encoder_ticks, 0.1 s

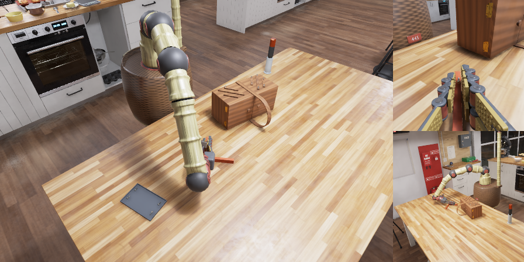R joints 26 74 17 50 25 109 16, 520 -118 795, -61 75 -27, 78 63 0, 10. Torso joints 225. Base. Camera 1090 -685 1587, -55 49 -67, 68 73 -2
2348,2888,2246,2619,2333,3289,2229,10,225,0,0,2048

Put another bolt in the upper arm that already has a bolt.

2348,2892,2245,2617,2333,3287,2228,10,225,0,0,2048
